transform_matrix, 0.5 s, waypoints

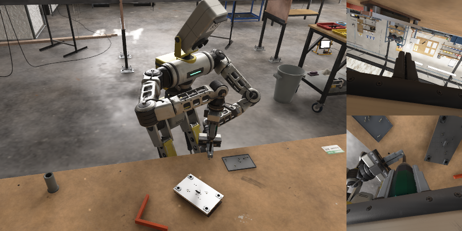R 398 -164 239, 1 0 -100, 53 -85 0, 35. L 392 -153 90, 70 -70 -11, 71 71 0, 2. Base. Camera 944 -883 925, -62 55 -57, 65 76 2
right matrix: 0.850 0.527 0.008 0.398 0.527 -0.850 0.003 -0.164 0.008 0.001 -1.000 0.239; gripper: 0.035
left matrix: -0.078 0.706 0.704 0.392 0.077 0.708 -0.702 -0.153 -0.994 0.000 -0.110 0.090; gripper: 0.002
base: 0.000 0.000 0.000

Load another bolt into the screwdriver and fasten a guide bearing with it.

right matrix: 0.849 0.529 0.005 0.399 0.529 -0.849 0.006 -0.160 0.008 -0.002 -1.000 0.225; gripper: 0.025
left matrix: -0.082 0.706 0.704 0.392 0.077 0.709 -0.701 -0.153 -0.994 -0.003 -0.112 0.091; gripper: 0.000
